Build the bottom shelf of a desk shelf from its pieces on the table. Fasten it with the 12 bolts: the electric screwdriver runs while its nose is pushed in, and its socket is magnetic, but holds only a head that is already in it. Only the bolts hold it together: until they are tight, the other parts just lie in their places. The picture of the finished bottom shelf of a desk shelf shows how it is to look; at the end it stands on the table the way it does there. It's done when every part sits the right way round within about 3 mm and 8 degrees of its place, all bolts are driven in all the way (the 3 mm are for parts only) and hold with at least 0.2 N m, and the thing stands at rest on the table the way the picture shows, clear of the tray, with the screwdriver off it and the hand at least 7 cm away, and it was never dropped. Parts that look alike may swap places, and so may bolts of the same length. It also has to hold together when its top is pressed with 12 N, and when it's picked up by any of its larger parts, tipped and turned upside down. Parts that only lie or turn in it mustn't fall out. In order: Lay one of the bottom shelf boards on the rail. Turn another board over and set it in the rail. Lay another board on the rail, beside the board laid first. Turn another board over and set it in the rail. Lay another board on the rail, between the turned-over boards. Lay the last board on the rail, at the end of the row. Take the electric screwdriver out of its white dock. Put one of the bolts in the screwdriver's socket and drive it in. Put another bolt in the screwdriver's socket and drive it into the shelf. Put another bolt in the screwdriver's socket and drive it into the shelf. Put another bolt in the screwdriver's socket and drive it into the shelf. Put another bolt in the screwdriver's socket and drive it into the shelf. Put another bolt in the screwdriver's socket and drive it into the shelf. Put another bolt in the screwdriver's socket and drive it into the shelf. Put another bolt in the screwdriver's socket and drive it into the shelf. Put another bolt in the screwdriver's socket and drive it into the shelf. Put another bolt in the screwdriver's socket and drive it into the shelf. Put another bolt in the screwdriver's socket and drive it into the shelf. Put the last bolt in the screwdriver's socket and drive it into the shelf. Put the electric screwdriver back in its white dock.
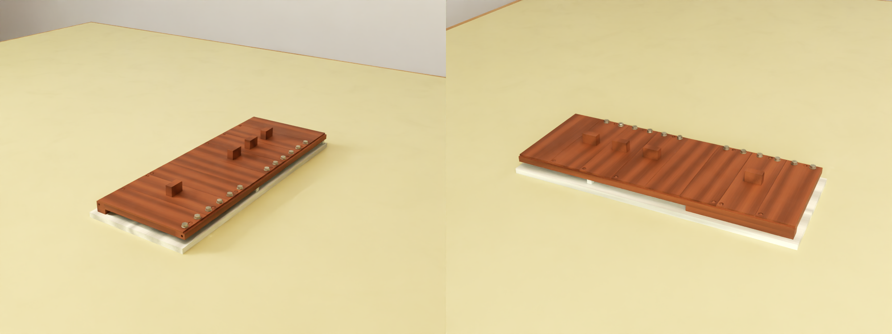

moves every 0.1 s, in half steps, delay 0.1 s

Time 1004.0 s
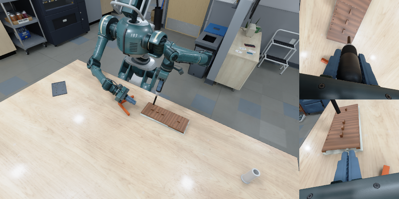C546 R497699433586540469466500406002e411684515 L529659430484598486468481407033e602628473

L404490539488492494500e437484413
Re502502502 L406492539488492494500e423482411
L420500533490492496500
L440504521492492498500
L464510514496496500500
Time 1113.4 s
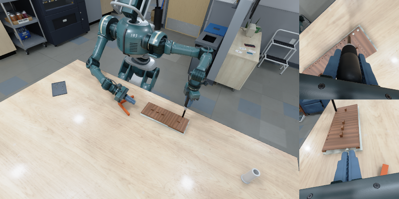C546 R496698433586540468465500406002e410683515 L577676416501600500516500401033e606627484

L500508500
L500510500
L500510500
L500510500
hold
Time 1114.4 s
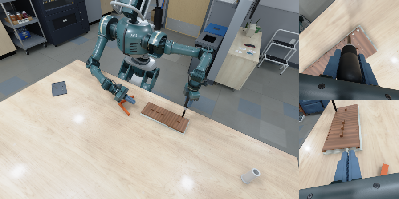C546 R496698433586540468465500406002e410683515 L577677416501600500516500401033e607627484

hold
hold
hold
hold
hold
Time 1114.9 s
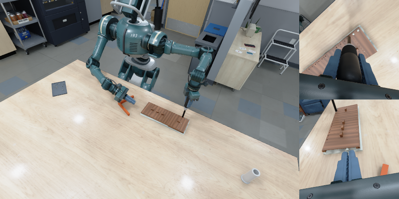C546 R496698433586540468465500406002e410683515 L577677416501600500516499401033e607627484

hold
L500508500
hold
hold
L500508500
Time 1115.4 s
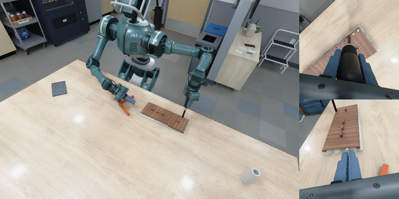C546 R496698433586540468465500406002e410683515 L577677416501600500516499401033e607627484

hold
hold
hold
L500508502
hold
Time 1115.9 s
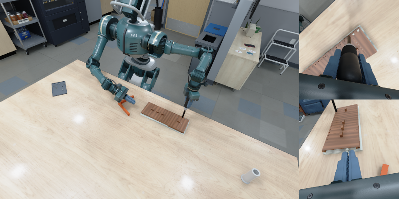C546 R496698433586540468465500406002e410683515 L577677416501600500516499401033e607627484

L500508500
hold
hold
hold
L500508500
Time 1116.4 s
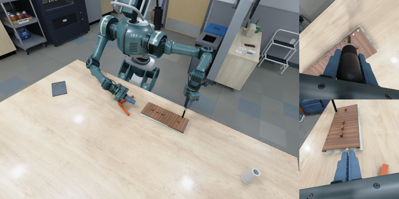C546 R496698433586540468465500406002e410683515 L577677416501600500516499401033e607627484

hold
L500508502
hold
hold
hold
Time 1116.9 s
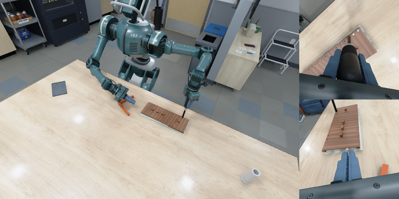C546 R496698433586540468465500406002e410683515 L577677416501600499516499401033e607627484

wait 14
L500506500
L500504500
L500500500502502502500
L504498498502500504500
L510500494506500510500
L518502488510500518500
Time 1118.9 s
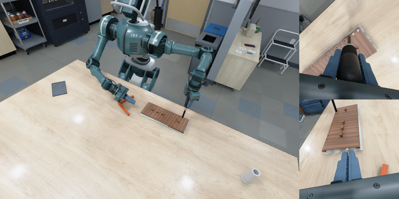C546 R496698433586540468465500406002e410683515 L577677416499600501516501401033e607627484

L526504484514500522500
L530508482516502526500
L532510482518502528500
L530510482516500528500
L524510486514500522500
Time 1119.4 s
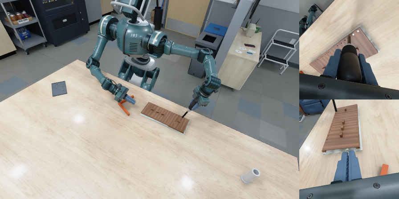C546 R496698433586540468465500406002e409683515 L584677412478597513513517402033e604628479

L518508490510500516500
L510500494506500508500
L504492498502500504500
L500476500498500500500
L492462504496500498500
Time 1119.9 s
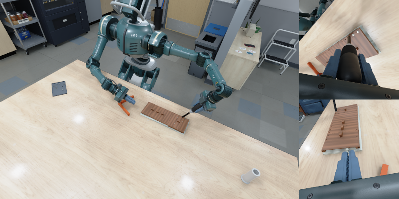C546 R496698433586541468465500406002e409683515 L588678409465591521510526404033e602629473

L464460514492504496500
L434464523486508496500
L416466531484510496500e518502538
L410470533482510494500
L408474535482510494500
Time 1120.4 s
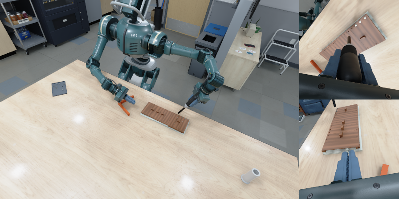C546 R496698433586540468465500406002e409683515 L576669414469594513507516402033e605629479

L404476537482510494500
L404480537482510494500
L402482537482512494500
L402482535484512494500
L402480535484512494500
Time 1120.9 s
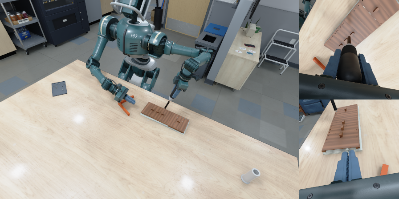C546 R496698433586541468465500406002e409683515 L548663425478597498496497400033e605628481

L402478537482512492500
L404478539482512492500
L404482537484512492500
L404486537484510490500e441498411
L402488537484510490500e423490405
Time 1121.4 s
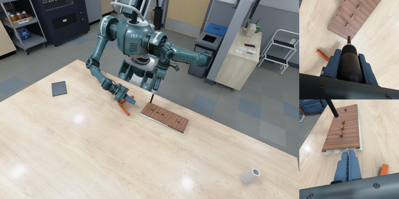C546 R496698433586541468465500406002e410683515 L521658434485598484484482403033e595629462

Re504502500 L404490535484512490500
L422500529488510492500e417490425
L448508521492506494500
L476510512
L494514502
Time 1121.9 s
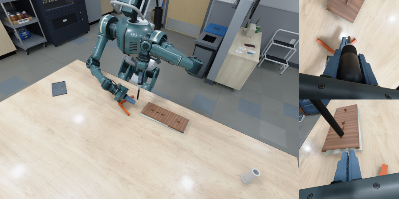C546 R496698433586540468465500406002e410682515 L501658442491596474475472407033e576627444

L500508498
hold
R500500500 L500498500
hold
hold
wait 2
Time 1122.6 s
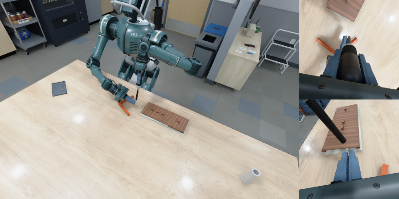C546 R496698433586540468465500406002e410682515 L501660442491596474475472407033e577628445

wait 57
L500502500500502502500
L500508502500504504500
L502512502500506504500
L502516502500508504500
L502514502500508502500
L500510500498506500500
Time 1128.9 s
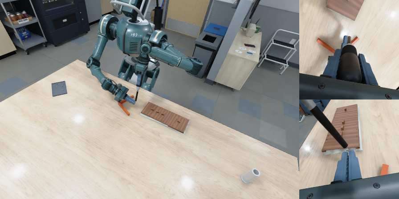C546 R496698433586540468465500406002e410683515 L501663442487596475471472409033e580629447

L498504498498506500500
L498500498500506500500
L498498494502506498500
L496496490506506498500
L494496484512506496500
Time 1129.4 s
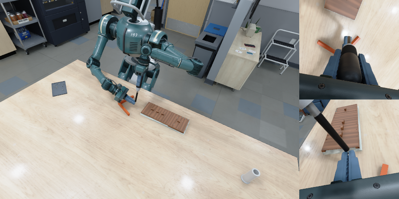C546 R496699433586541468465500406002e410682515 L501664441487596476465473410033e580629447

L492494478516504492500
L488494474520504490500
L488494472522504492500
L492498478518508494500
R500498502 L494500484512514496500
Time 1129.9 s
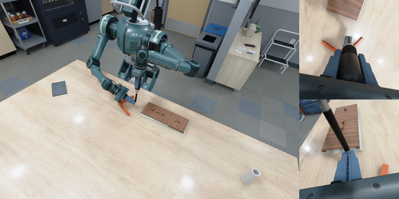C546 R496698433586541468465500406002e410682515 L498663435494600494461492408033e574630443

L496500492506520498500
L500500498500524500500
L500500500496528500500
L500500500496528500500
L500500500498526500500
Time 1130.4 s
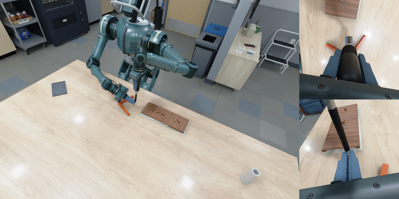C546 R496698433586541468465500406002e410682515 L498663433496600500441498419033e571630441

L500500500498526500500
L500500500498528500500
L500500500498528500500
L500500500498524502500
L500500500498520502500
